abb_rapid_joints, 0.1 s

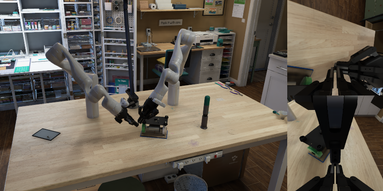R joints -38 53 -54 104 -8 37 95, 504 -151 140, 0 70 -71, 100 0 0, 3. L joints 17 42 -23 88 -25 34 -13, 504 -110 158, 1 -57 -82, 0 -82 57, 6. Camera 1773 -578 891, -86 33 -39, 35 94 1
T_ROB_R: MoveAbsJ [-37.8,52.7,-53.9,104.2,-8.0,37.0,95.0], vmax, fine, tool0;
T_ROB_R: g_MoveTo 3.0;
T_ROB_L: MoveAbsJ [16.9,42.4,-23.0,88.5,-25.1,34.2,-13.0], vmax, fine, tool0;
T_ROB_L: g_MoveTo 6.0;

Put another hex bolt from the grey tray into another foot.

T_ROB_R: g_MoveTo 18.0;
T_ROB_L: MoveAbsJ [16.9,42.4,-23.1,88.5,-25.1,34.2,-13.0], vmax, fine, tool0;
T_ROB_L: g_MoveTo 0.2;
